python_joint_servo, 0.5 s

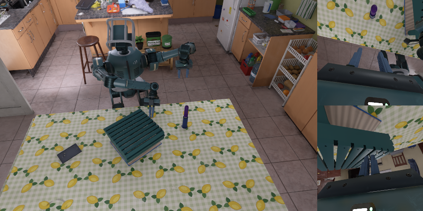R joints 106 -11 -109 81 -111 90 -61, 516 70 209, 64 -30 -71, 44 90 3, 6. L joints 136 63 -103 97 -66 115 26, 389 352 404, 0 0 -100, -18 -98 0, 46. Torso joints 352. Base. Camera 1496 -163 1283, -69 20 -70, 30 95 -2
right.servo_j([1.856, -0.186, -1.908, 1.413, -1.938, 1.579, -1.060])
right.gripper.move(0.006)
left.servo_j([2.372, 1.104, -1.799, 1.689, -1.144, 2.011, 0.458])
left.gripper.move(0.046)
torso.move(0.352)
base.move(0.000, 0.000, 0.000)

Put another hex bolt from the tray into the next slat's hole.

right.servo_j([1.841, -0.190, -1.920, 1.413, -1.948, 1.570, -1.047])
right.gripper.move(0.000)
